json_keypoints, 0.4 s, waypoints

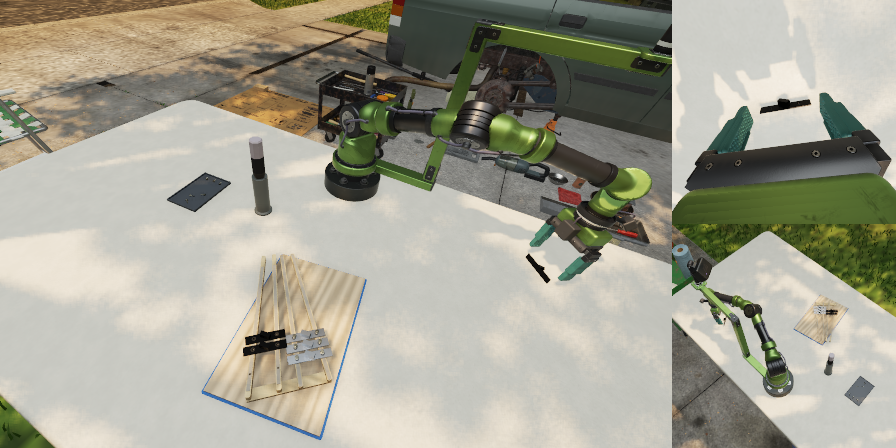R 50 555 44, 6 -7 -100, 78 62 0, 94. Camera 721 275 562, -66 -29 -69, -47 88 8
{"arm": {"points": [42.9, 563.9, 163.7, 5.4, 520.0, 44.1, 94.8, 590.7, 44.4]}}

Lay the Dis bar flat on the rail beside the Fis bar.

{"arm": {"points": [42.7, 561.8, 132.9, 5.1, 518.1, 13.2, 94.5, 588.9, 13.6]}}
